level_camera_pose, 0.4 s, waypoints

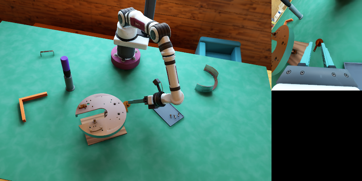R 60 995 739, -73 60 32, 67 55 50, 30. Camera 1042, 6 77 63, 100 -7 0
R515749435427560532567555550030

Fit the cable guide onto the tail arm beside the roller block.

R513748435436576514556534576030
